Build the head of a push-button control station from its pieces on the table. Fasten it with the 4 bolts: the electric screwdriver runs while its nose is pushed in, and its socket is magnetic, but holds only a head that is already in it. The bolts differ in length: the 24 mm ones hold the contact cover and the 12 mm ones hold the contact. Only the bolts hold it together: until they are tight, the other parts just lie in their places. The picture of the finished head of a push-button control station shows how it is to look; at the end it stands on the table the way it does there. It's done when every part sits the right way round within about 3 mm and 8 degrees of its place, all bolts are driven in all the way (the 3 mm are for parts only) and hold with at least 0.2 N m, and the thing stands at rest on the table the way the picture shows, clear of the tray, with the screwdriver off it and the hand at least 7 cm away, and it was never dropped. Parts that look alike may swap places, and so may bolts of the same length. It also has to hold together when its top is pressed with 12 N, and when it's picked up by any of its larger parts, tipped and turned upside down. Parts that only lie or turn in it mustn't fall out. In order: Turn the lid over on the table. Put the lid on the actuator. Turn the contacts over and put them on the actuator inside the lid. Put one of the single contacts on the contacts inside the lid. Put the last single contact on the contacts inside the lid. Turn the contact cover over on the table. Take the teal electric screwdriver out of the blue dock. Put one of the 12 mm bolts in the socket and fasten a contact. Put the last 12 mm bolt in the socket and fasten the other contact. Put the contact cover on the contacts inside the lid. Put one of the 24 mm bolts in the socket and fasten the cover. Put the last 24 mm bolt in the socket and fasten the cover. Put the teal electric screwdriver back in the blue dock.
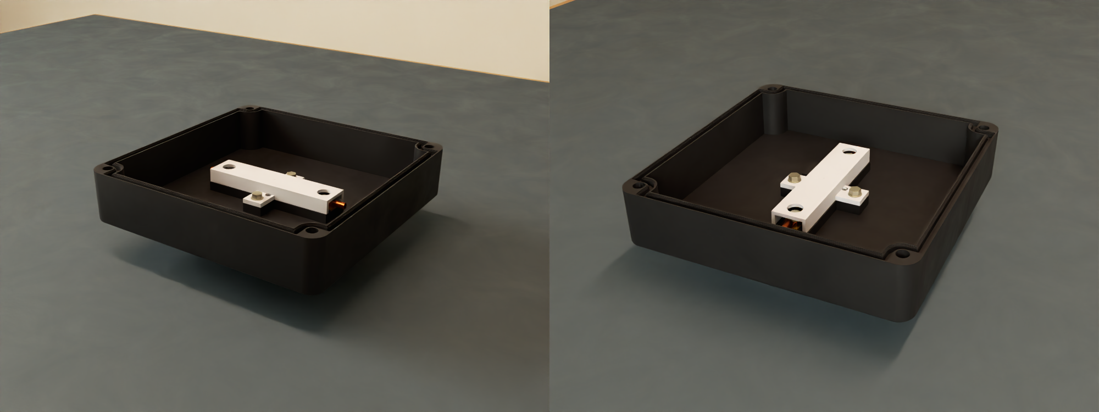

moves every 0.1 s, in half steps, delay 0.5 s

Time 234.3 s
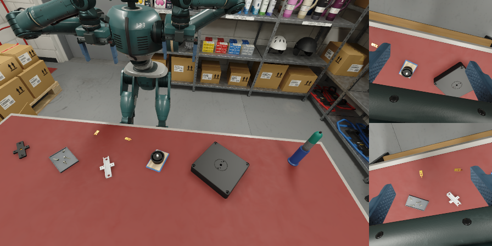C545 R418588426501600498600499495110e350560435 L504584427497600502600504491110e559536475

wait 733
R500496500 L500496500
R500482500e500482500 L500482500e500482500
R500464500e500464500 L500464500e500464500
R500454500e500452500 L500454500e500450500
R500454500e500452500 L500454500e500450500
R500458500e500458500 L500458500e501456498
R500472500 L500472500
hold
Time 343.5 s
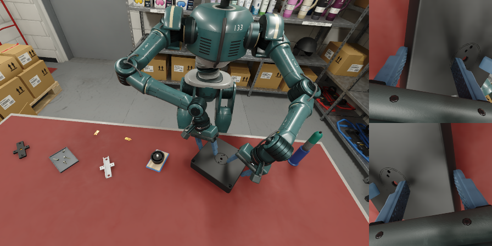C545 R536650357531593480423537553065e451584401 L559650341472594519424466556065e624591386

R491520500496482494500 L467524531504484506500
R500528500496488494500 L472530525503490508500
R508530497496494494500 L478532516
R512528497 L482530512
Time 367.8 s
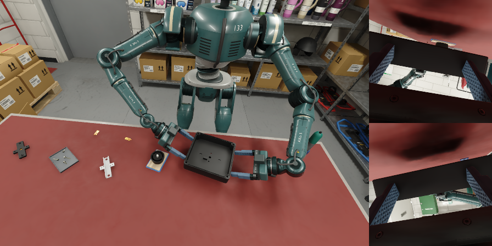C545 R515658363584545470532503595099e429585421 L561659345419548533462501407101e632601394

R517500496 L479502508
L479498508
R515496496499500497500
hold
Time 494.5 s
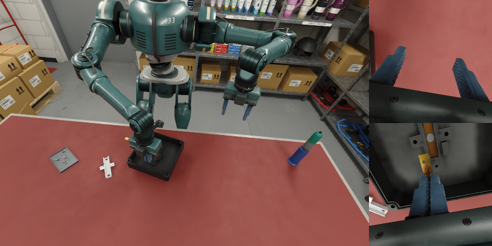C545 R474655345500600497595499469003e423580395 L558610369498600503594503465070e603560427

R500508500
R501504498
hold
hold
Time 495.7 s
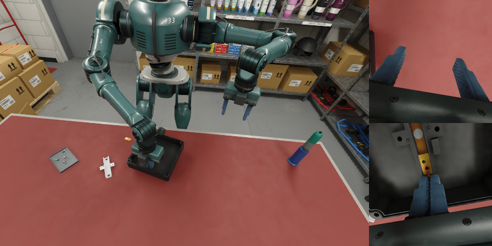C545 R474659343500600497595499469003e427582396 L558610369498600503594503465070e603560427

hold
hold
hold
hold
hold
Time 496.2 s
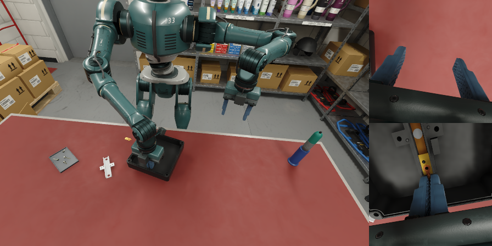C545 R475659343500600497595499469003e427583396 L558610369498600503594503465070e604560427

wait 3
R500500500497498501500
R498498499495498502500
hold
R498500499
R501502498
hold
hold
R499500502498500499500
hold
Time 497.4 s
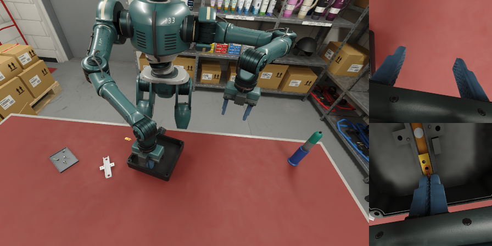C545 R474659343499600494595499469003e426582395 L558610369498600503594503465070e603560427

R499500497
hold
R500502500
hold
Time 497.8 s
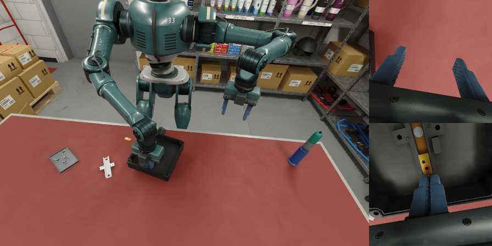C545 R474659343499600494595499470004e426582395 L558610369498600503594503465070e603560427

hold
R500502500
hold
hold
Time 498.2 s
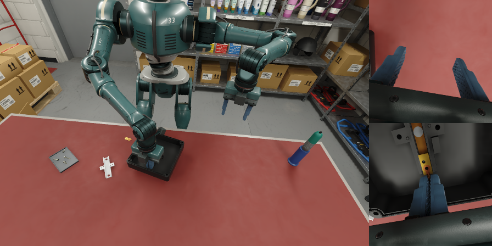C545 R474659343500600494595498469004e426582395 L558610369498600503594503465070e604560427

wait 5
R500500500500500500514
R500500500500500500510
hold
hold
hold
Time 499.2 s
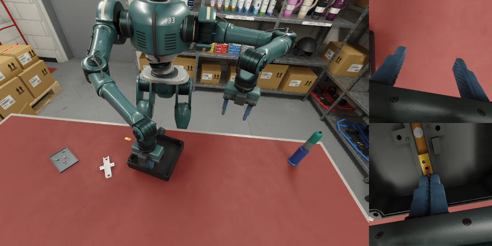C545 R474660343500600494595498469004e426582395 L558610369498600503594503465070e603560427

R500492500
R500480500
R500464500
R500452500
R498452499
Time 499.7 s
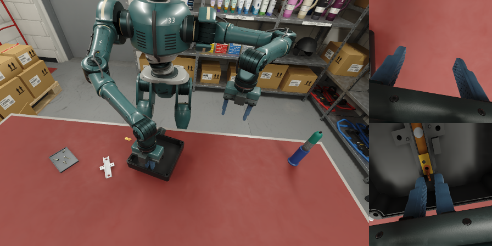C545 R474660343500600494595498469014e426582395 L558610369498600503594503465070e603560427

R500460500
R500476500
hold
R500498500
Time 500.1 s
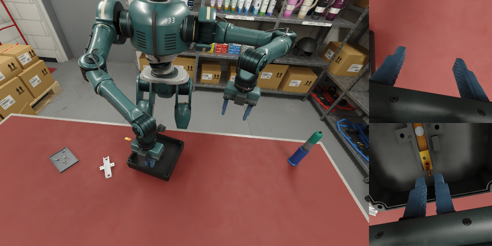C545 R474653343500600494595498469014e423579394 L558610369498600503594503465070e603560427

hold
hold
hold
hold
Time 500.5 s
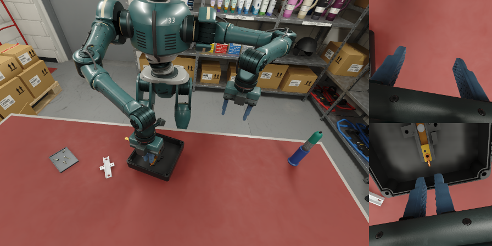C545 R474647343500600494595498469014e422575394 L558610369498600503594503465070e603560427

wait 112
R495498502 L496502500500498500500
R485494504 L484506502500494500500
R467488510 L467514505500486500500
R447478521 L447522507500478500500
R428472530 L428530510500470500500
R415470535 L410532511498464499500
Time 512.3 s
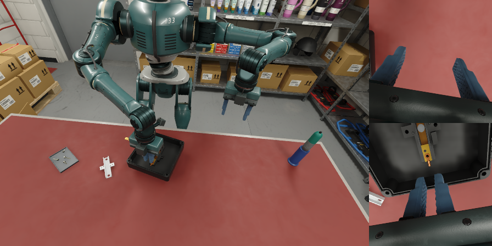C545 R474647343500600494595498470014e422575394 L558611369497600503594503466070e603560427

R408470536502500501500e402468521 L405534513500462500492e460502441
R408470536 L408534512500462500500
R408470536504500500500 L414536513500462500484
R406470536 L416538512499464502500
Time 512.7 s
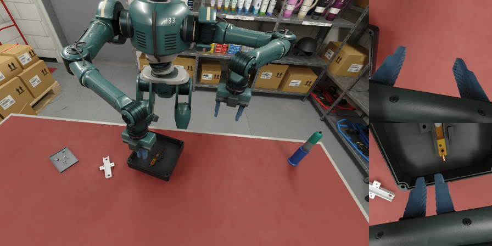C545 R464643347500600493595498470014e408572394 L548615371497600503598503480070e600561422

R406468536 L419536511499464502480
R408468536 L420534513500464500500
R410470537 L418534512500464500482
R408470536 L417532514499466502500e435514454
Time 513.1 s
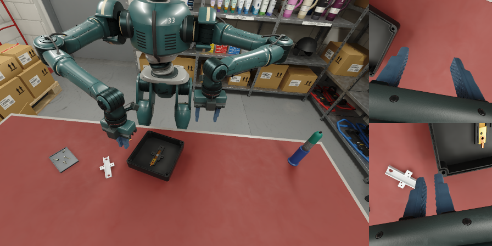C545 R445637354500600494595498470014e388566400 L528622374498600502600502508053e591562409

R408470536e435482564 L413532515499464502500
R409470539 L410532516500462500500
R409464539502500501500 L405536513500460500500
R409470539 L405542513500460500500
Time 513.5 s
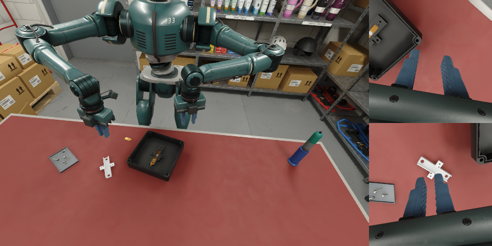C545 R425630362500600495595498470014e370562410 L511630377497600501594502533024e579566399

R408468536503500499500 L403540512497460501500
R410472537 L405538513497460501500
R410470537 L405538513499460502500
R411468535502500501500 L406538511499462502500
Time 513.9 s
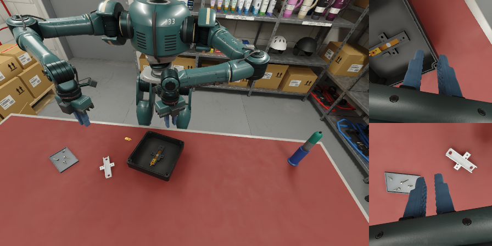C545 R406624370500600495595499470014e357559425 L492637381497600500582502557021e563570390

R413468534e478494567 L405538513499462502500
R419472530 L409536513500462500500
R435478524 L423536512500466500500
R456484516 L441536509499474502500
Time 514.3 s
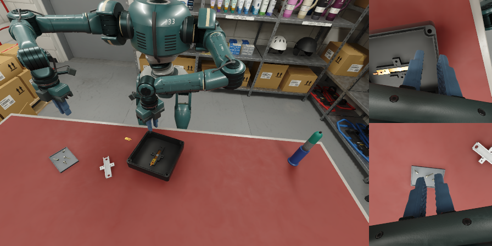C545 R387617377501600496595498470014e348559441 L471645384498600498562503578021e543577385

R477490508 L465534506499484502500
R492496503 L486532503
L498522499
L501510498
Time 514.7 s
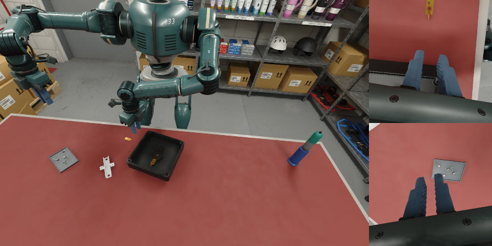C545 R370611384501600497595498470014e344559453 L452653387498600498539502592021e524583387

hold
R500500500
hold
hold
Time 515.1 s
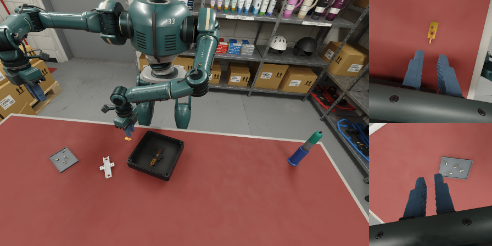C545 R367610385500600497595499470014e344559455 L447660387498600498532503595021e519587389

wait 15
L500504500500500500503
L498514499
L498526499498500499491
L498534499
L498536499
L498532499
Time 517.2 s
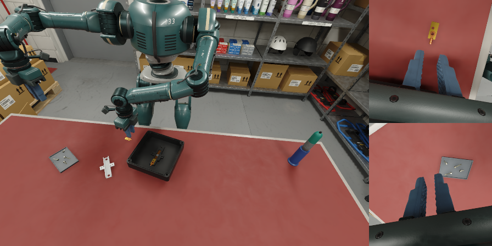C545 R367610385500600497595499470014e344559455 L447660387498600498533503594024e519587389

L500526500
L502520501
L501514498
L500508500
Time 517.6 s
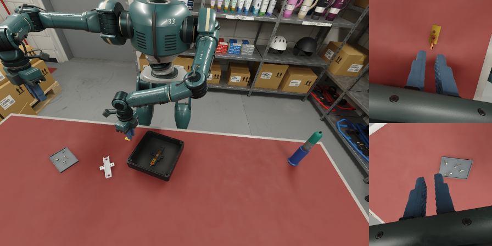C545 R367610385500600497595499470014e344559455 L446666387498600497533504594015e518590390

hold
hold
L500500500499500502485
hold
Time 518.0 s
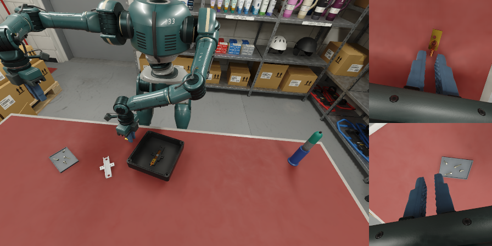C545 R367610385500600497595499470014e344559455 L447671387498600497533504594015e517592391

hold
hold
hold
hold
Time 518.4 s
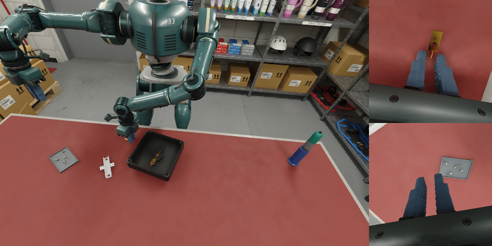C545 R367610385500600497595499470014e344559455 L446671387498600496533504594012e517593391

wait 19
L500492500
L500482500
L500466500
L501452498501498498500
L507440494501486498500
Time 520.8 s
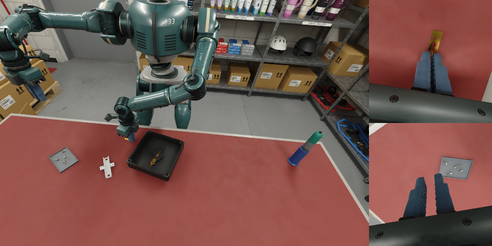C545 R367610385500600497595499470014e344559455 L446671387497600496533504594004e517593391

L518432488502468501500
L535426480502448501500
L550422471500428500500e556474487
L557432468501416498500
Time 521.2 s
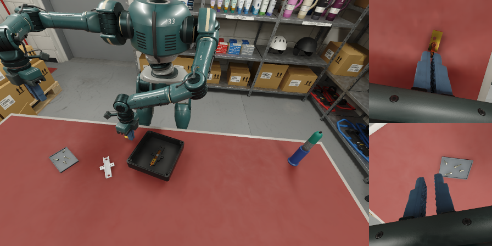C545 R367610385500600497595499470014e344559455 L447665387498600496532504595004e518589390

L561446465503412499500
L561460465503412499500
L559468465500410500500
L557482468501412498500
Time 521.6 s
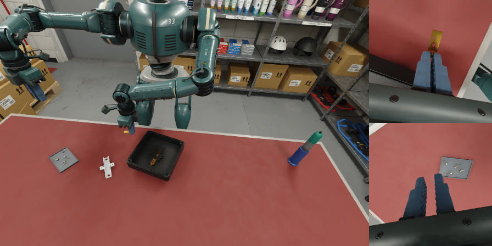C545 R367610385500600497595499470014e344559455 L452649383498600496497504600004e527583387

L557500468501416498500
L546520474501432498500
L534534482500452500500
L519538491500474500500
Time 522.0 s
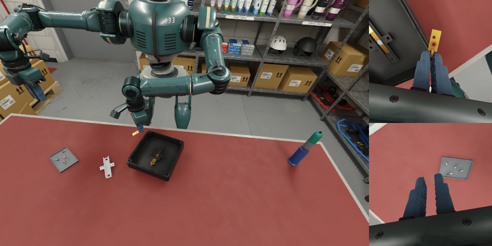C545 R367610385500600497595499470014e344559455 L463640375501600497438503579005e539580386

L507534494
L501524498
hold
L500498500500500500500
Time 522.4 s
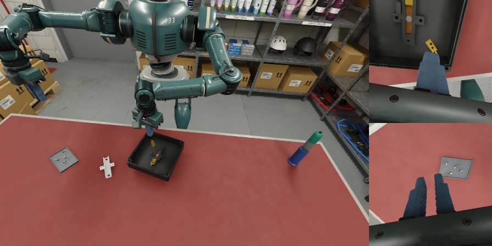C545 R367610385500600497595499470014e344559455 L473643369503600498408503539000e547583388

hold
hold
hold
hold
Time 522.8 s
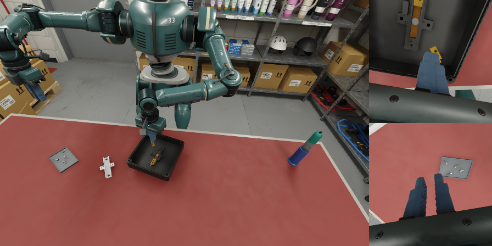C545 R367610385500600497595499470014e344559455 L474648368503600498406503535000e548585388

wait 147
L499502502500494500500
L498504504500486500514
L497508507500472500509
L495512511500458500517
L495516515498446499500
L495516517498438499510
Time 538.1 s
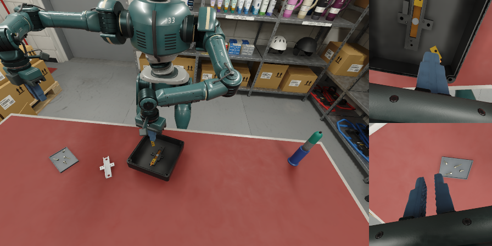C545 R367610385500600497595499470014e344559455 L474647368503600499406503535000e548585388

L495516517500438500500
L495514515500446500511
L498508510500462500500
L499506506500476500500
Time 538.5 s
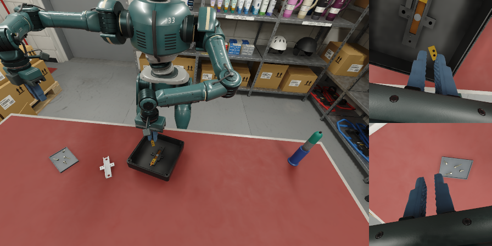C545 R367610385500600497595499470014e344559455 L473649369503600499401503512014e548587389

L499502502
L499500502500496500500
hold
L500500500
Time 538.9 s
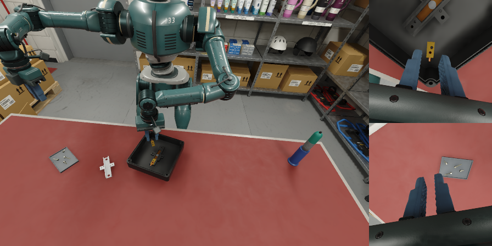C545 R367610385500600497595499470014e344559455 L472652372504600500404504471027e547591390

hold
hold
hold
hold
